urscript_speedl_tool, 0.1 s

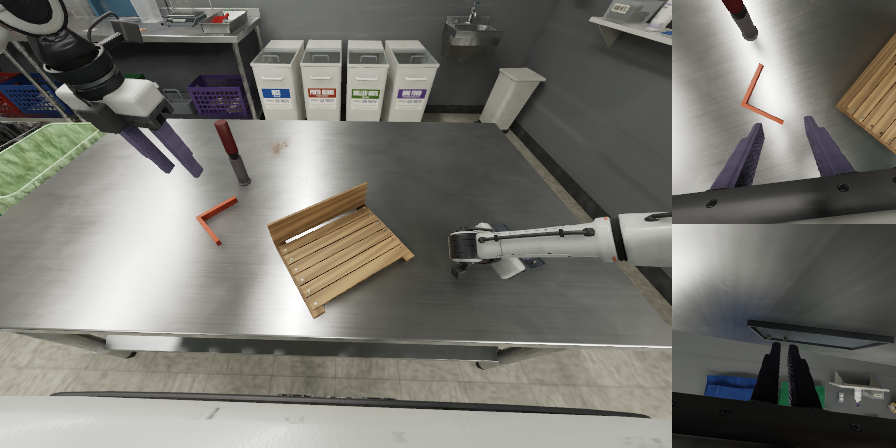R 502 506 317, 88 42 21, -23 0 97, 11. L -316 281 377, 5 98 20, 98 -1 -20, 56. Base. Head 2 51. Camera 536, 0 78 63, 100 0 0

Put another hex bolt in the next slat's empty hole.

speedl(in_tool([0.017, -0.006, 0.032, 0.00, 0.00, 0.00]), a=5) # right
rq_move(233) # right
speedl(in_tool([0.000, 0.000, 0.000, 0.00, 0.00, 0.00]), a=5) # left
rq_move(143) # left
set_base([0.000, 0.000, 0.00])
set_head([0.00, 0.00])
